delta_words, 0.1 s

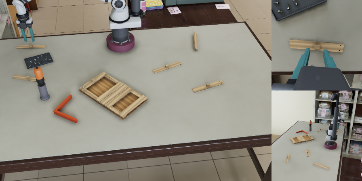R -641 1074 1632, 1 100 0, -100 1 -2, 34. Camera 1130, 0 67 74, 100 1 0

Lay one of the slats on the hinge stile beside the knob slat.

R down 19 tipaway 0
